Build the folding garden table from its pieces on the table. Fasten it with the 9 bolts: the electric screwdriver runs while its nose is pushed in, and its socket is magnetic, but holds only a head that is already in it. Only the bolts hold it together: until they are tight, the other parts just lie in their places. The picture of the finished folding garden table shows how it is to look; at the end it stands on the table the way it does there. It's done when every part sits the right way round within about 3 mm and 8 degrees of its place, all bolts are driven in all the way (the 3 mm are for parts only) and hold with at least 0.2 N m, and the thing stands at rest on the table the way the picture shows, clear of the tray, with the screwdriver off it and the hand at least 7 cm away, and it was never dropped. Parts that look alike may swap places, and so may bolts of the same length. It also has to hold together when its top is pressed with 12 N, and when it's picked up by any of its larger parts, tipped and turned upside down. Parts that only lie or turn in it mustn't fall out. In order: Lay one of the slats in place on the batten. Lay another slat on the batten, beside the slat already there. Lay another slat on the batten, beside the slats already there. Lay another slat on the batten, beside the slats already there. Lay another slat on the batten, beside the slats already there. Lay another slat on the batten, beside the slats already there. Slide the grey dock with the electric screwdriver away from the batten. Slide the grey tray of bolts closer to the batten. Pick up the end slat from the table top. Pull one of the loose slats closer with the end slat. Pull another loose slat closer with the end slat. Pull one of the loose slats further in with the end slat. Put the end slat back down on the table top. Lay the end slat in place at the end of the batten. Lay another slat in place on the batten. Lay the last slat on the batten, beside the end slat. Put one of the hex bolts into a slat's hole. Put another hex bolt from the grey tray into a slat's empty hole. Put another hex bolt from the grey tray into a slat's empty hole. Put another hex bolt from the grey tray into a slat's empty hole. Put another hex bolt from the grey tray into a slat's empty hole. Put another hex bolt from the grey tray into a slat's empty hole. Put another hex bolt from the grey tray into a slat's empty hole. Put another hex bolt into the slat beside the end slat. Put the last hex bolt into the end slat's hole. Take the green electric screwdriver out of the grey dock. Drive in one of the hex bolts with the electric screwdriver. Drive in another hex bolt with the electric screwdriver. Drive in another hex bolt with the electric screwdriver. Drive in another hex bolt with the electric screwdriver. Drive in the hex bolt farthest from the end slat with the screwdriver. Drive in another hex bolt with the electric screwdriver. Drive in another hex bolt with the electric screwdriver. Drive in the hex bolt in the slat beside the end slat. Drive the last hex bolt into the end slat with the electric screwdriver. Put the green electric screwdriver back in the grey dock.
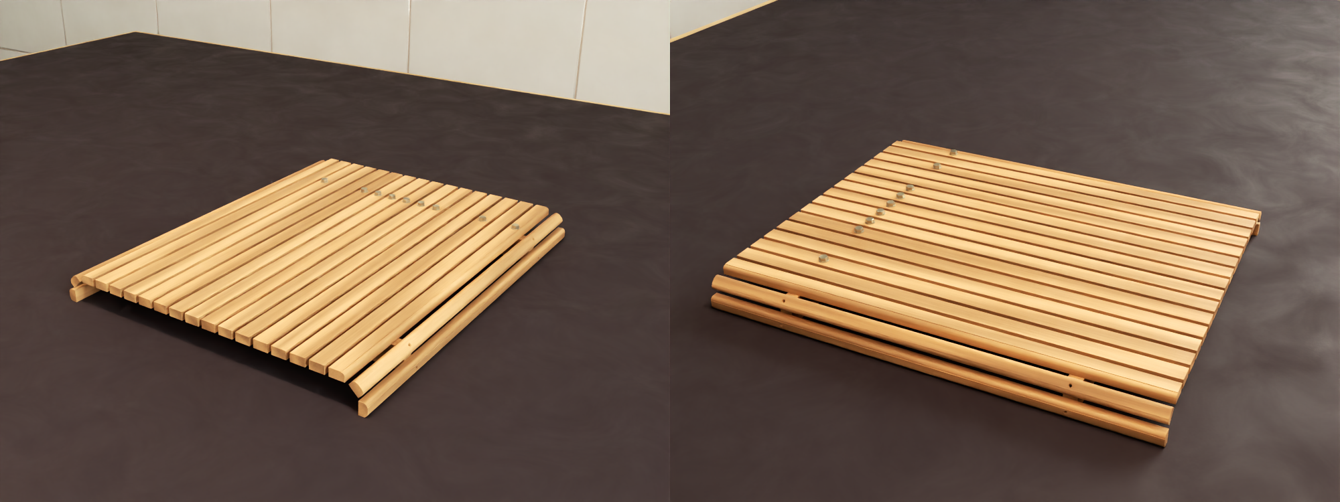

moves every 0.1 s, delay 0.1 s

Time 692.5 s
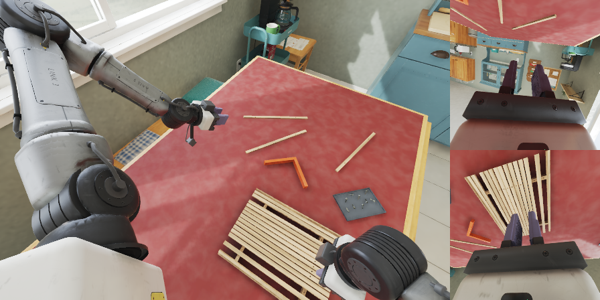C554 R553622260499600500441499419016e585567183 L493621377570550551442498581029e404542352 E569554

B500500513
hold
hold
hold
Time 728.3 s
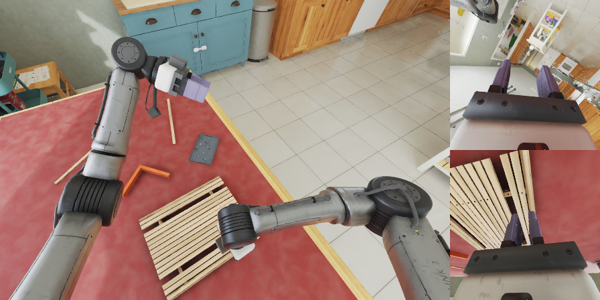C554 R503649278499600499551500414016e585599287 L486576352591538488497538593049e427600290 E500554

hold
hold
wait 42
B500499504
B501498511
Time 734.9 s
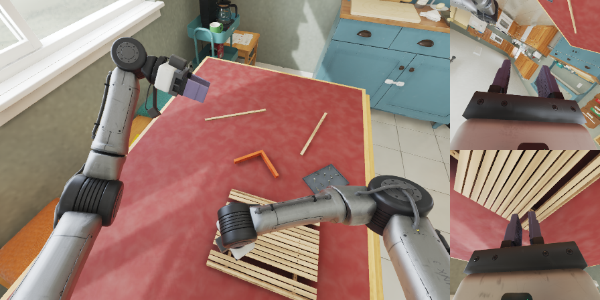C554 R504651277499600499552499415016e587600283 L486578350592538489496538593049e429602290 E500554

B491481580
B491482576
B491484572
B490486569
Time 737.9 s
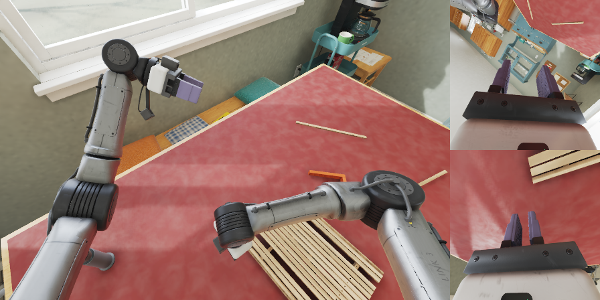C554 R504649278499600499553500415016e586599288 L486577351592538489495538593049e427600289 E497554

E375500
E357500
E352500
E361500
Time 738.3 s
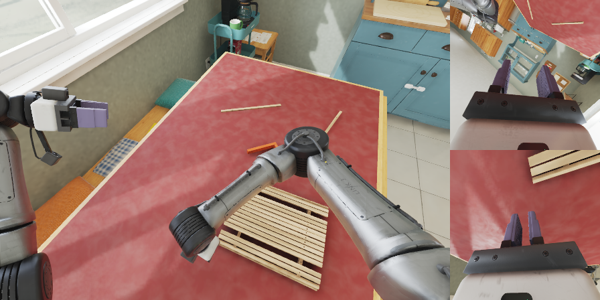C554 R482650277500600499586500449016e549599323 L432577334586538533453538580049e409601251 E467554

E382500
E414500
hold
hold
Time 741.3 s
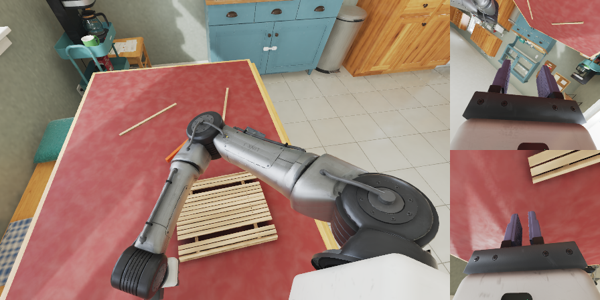C554 R462650258501600499600500507016e491599335 L389577276552538576416538539049e417601195 E437554

R504498515500509500500
R506498527499515500500
R508497537499520500500
R511496548499526500500
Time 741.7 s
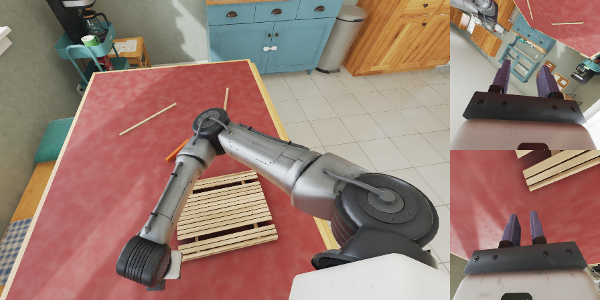C554 R464650266500600498600500492030e500599343 L390578275551539577415538538049e419602194 E437554

R513496553498530500500
R513496554498530500500
R513497553499529499500
R512497553499530499500 L500500499
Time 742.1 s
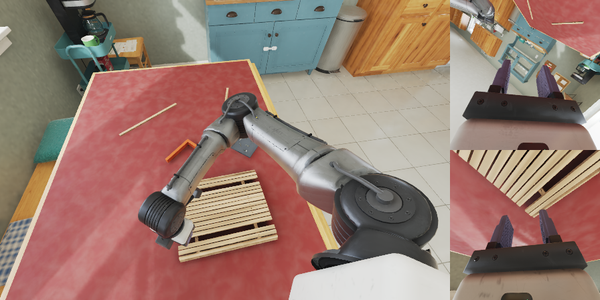C554 R468647285499600496590499455050e517597353 L389577276552538576416538539049e417601195 E437554

R512497555499531499500
R513497556499532499500e549484516
R512497556498531499500
R512497554498530499500
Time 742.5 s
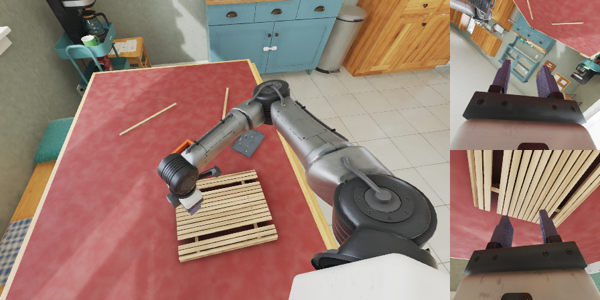C554 R473646309498600495561497421050e538592361 L389577276552538576416538539049e417601195 E437554

R512498552499529498500
R512498553499530498500
R512498554499530498500
R512498554499530498500
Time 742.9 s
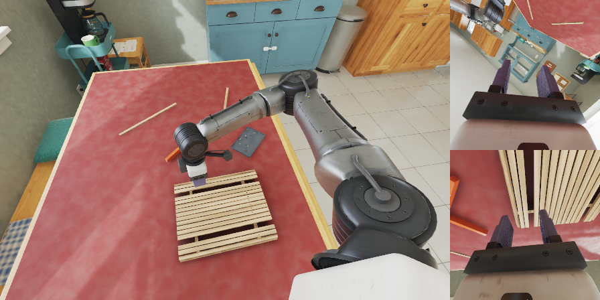C554 R478645331498600493522494403050e554586363 L389577276552539576416538539049e417601195 E437554

R512499552499529498500
R513499553499530498500
R514499554499530498500
R513499553499529498500e512492499
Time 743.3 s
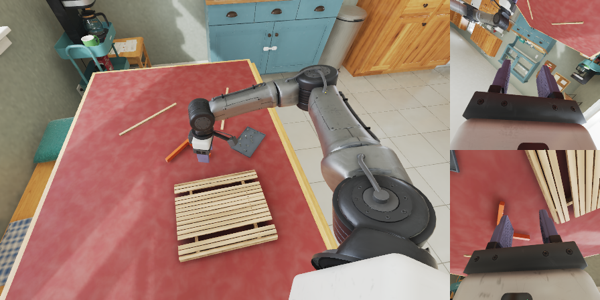C554 R484644354498600492478492403050e565583363 L389577276552539576416538539049e417601195 E437554

R512500552499529498500
R512500553499530498500
R513500555498531497500
R513499556498531497500
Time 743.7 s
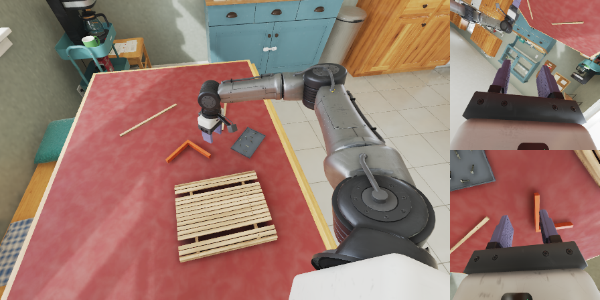C554 R490645377497600491439491422050e568582363 L389578276552538576416538539049e417602195 E437554

R512500555499531497500
R512500553499530496500
R511500551499529496500
R511501553499529496500e473503502
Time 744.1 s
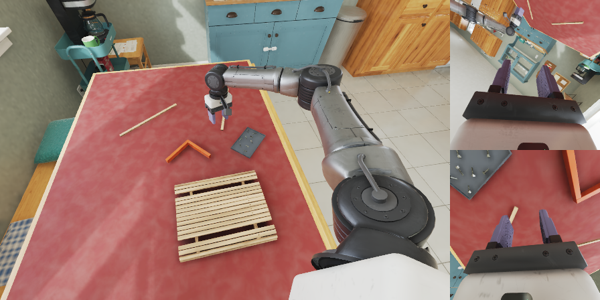C554 R496645400497599489410493457050e565583363 L389578276552539576416538539049e417602195 E437554

R511501553500529496500
R509499548500526497500
R507500538500521497500
R505501527500515498500
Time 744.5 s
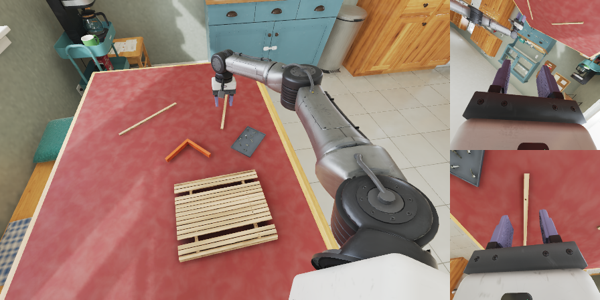C554 R501644421498599488400497497050e551584364 L389576276552538576416538539049e417601195 E437554

R503501516500509498500
R501501507
R499500502
R500500501
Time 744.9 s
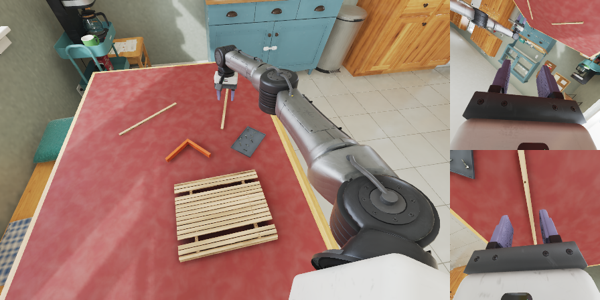C554 R503644429498599488401500512050e537585362 L389577276552539576416538539049e417601195 E437554

R500500501500500500500
hold
hold
hold
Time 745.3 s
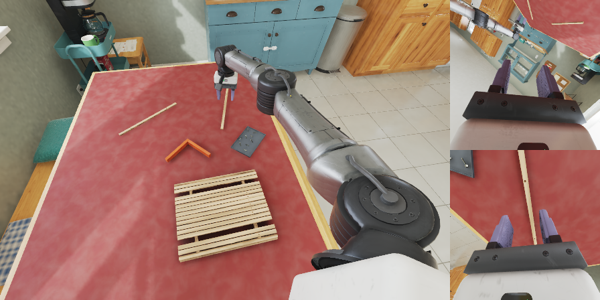C554 R503644429498599488401500512050e536585362 L389577276552538576416538539049e417601195 E437554

hold
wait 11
R500500500500500500475
R500505499502500500500
R499512497503500500500
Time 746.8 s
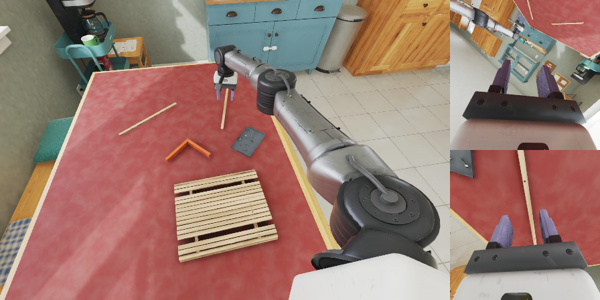C554 R502644429498599488401500512048e536585362 L389577276552538576416538539049e417601195 E437554

R498523494506500499500
R495534490508500499500
R495538490508500500500
R497536492506500500500 L500500500
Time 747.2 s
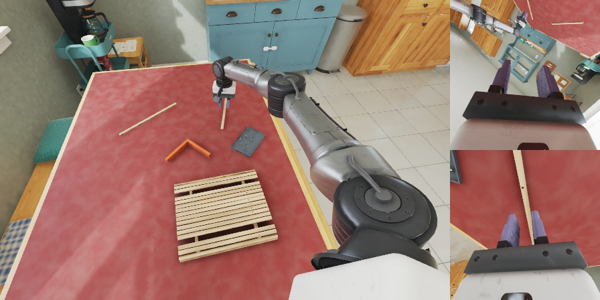C554 R501657426500600499401500512025e546590362 L389577276552539576416538539049e417601195 E437554

R499528496504500500500
R499522499
R500514501
R499508500
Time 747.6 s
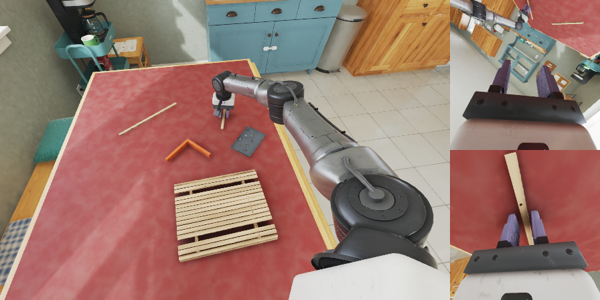C554 R500667425500600502401500512025e545595361 L389577276552539576416538539049e417601195 E437554

hold
R500501500
R501500500500500500475
hold
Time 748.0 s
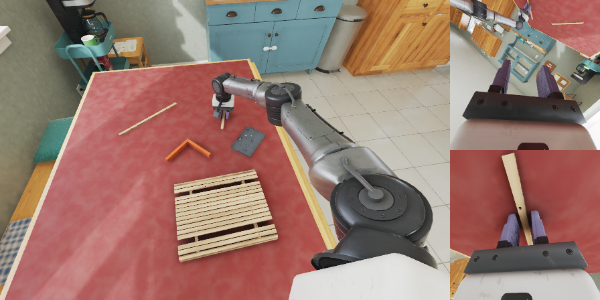C554 R500668425500600502401499512025e544595361 L389577276552538576416538539049e417601195 E437554

R500500500
hold
hold
hold
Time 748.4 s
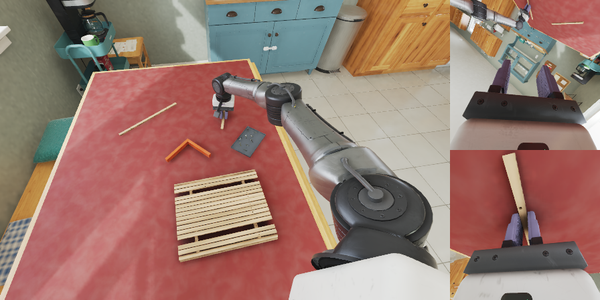C554 R500668425500600502401499512011e544595361 L389577276552538576416538539049e417601195 E437554

hold
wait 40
R500498500e499495500 L501501501500500500480
R500493500 L503502502
R500485500 L507504504502501499500
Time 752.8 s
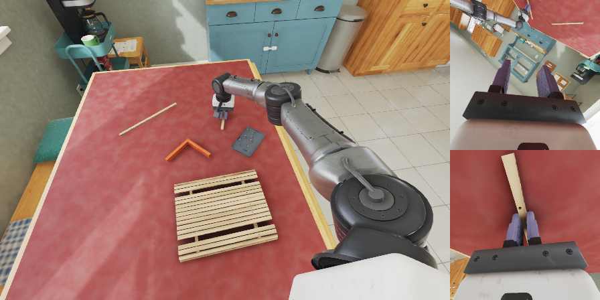C554 R500668425500600502401499512011e544595361 L389577276552539576416538539049e417601195 E437554

R499476497499499501500 L511507507503502498500
R495468490498495503500 L515508510503503498500
R491464481496491506500 L518509512503503498500
R487466471494487509500 L519511512504503498500
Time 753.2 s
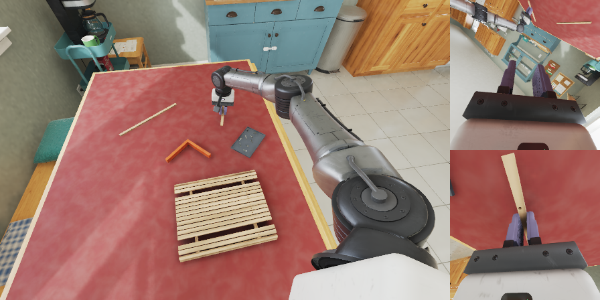C554 R499657422497600501400497507011e550590363 L394580279556534576418538543029e419605196 E437554

R484471463492483511500 L520511512505503498500
R481478457492480513500 L520511512505503498500
R478485451492478516500 L519511512504503498500
R477493447492477518500 L519511512504504498500
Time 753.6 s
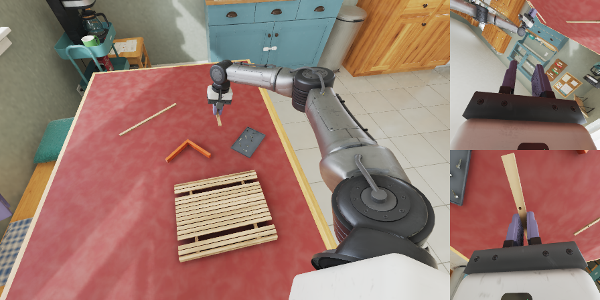C554 R490646404479597486405476480011e564584363 L403586285560527575421537549029e425613200 E437554

R477501446493477519500e515499498 L520512512504504497500
R476506446495478521500 L520512512505503497500
R476508447496479522500 L519511512505503498500
R476506447497479523500 L519511511504503498500
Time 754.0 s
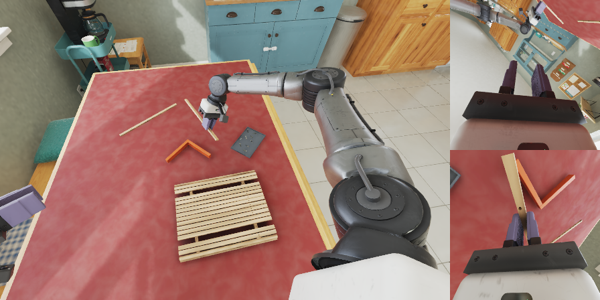C554 R482647384462588472423453458011e569585363 L411590289564521574425537555029e429618202 E437554

R476502447498479524500 L519512512504503498500
R475497446499480525500 L519512513505503498500
R475493446500482526500 L519511512504503497500
R475489445501483527500e499508499 L519511511504503497500
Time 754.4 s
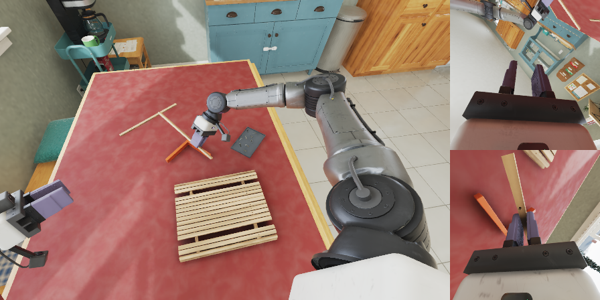C554 R472647362445571456458431441011e571588362 L419595295568514572429535561029e434623206 E437554

R475486445502484528500 L520511512505503498500
R476485446503486528500 L520511513505502498500
R476485447503487529500 L519511513504502498500
R477487448504489529500 L518511511504503498500
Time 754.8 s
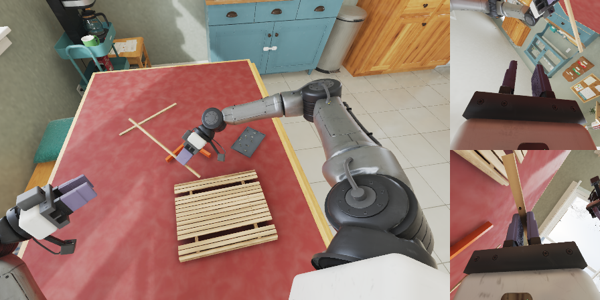C554 R461641339432548445502425433011e570592361 L427599300571507570432534565029e440627209 E437554

R479490450505491528500 L516510509504503498500
R480492450505492528500 L513507508503502498500
R479493449505493529500e486544483 L508505505
R479494450505495529500 L504502502501500499500
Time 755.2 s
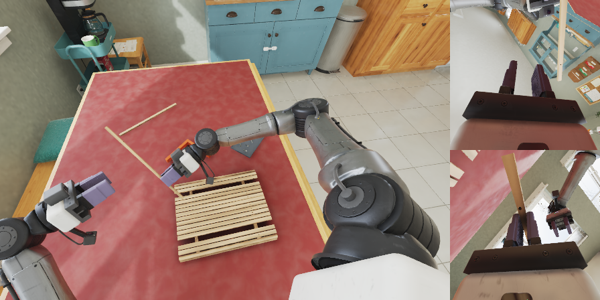C554 R452636318426523437539439431011e566605357 L434603304574501568436532570029e445630212 E437554

R480496455505497527500
R485498464504499521500 L500500500
R490499476503500514500
R495499487502500508500
